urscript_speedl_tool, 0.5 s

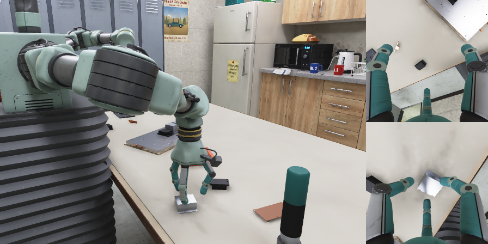R 19 377 655, 0 100 -1, -97 0 -23, 61, tips 0 -39 146, 34 19 147, -33 19 147. L -262 210 1314, 0 100 0, 50 0 -87, 142, tips 0 82 147, 71 -41 147, -71 -41 147. Base. Camera 421, 0 27 96, 100 -1 0

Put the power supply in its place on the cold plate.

speedl(in_tool([0.000, 0.001, 0.004, 0.00, 0.00, 0.00]), a=5) # right
rq_move(145) # right
set_thumb([0.000, 0.000, 0.000]) # right
set_index([0.000, 0.000, 0.000]) # right
set_middle([0.000, 0.000, 0.000]) # right
speedl(in_tool([0.000, -0.001, 0.000, 0.00, 0.00, 0.00]), a=5) # left
rq_move(0) # left
set_thumb([0.000, 0.000, 0.000]) # left
set_index([0.000, 0.000, 0.000]) # left
set_middle([0.000, 0.000, 0.000]) # left
set_base([0.000, 0.000, 0.000])
